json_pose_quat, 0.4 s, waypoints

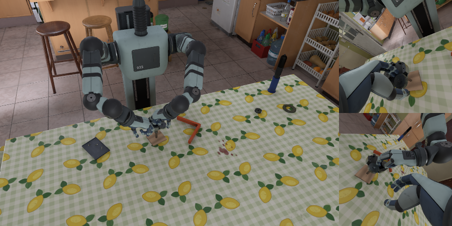R 549 -141 155, -1 0 -100, 3 100 0, 30, tips 12 18 105, 20 61 106, 5 61 105, -8 34 56. L 484 -35 114, -5 7 -100, 73 69 1, 44, tips 13 -11 105, 19 -68 105, 5 -69 105, -8 -34 55. Base. Camera 1208 -268 882, -69 26 -68, 34 94 1
{"right": {"position": [0.549, -0.141, 0.155], "rotation": [0.004, -0.016, -1.000, 0.000], "gripper": 0.030, "thumb": [0.012, 0.018, 0.105], "index": [0.020, 0.061, 0.106], "middle": [0.005, 0.061, 0.105], "ring": [-0.008, 0.034, 0.056]}, "left": {"position": [0.484, -0.035, 0.114], "rotation": [0.038, -0.395, -0.917, -0.024], "gripper": 0.044, "thumb": [0.013, -0.011, 0.105], "index": [0.019, -0.068, 0.105], "middle": [0.005, -0.069, 0.105], "ring": [-0.008, -0.034, 0.055]}, "base": [0.000, 0.000, 0.000]}

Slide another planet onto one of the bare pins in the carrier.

{"right": {"thumb": [0.012, 0.018, 0.104], "middle": [0.005, 0.060, 0.106]}, "left": {"position": [0.483, -0.036, 0.131], "rotation": [0.038, -0.396, -0.917, -0.026], "gripper": 0.045, "index": [0.019, -0.067, 0.105], "middle": [0.005, -0.069, 0.106]}}
